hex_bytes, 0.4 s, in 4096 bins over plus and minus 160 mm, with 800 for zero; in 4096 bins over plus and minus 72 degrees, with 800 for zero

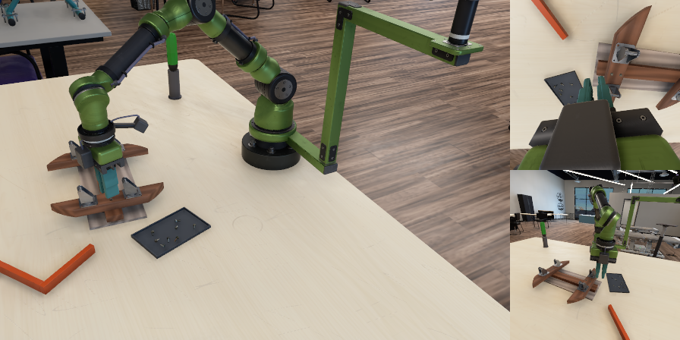R -292 569 808, 1 100 6, -66 -3 75, 13. Camera 674, 2 54 84, 100 -3 0

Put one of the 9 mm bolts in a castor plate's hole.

58C4508DE7C17A1581DBF
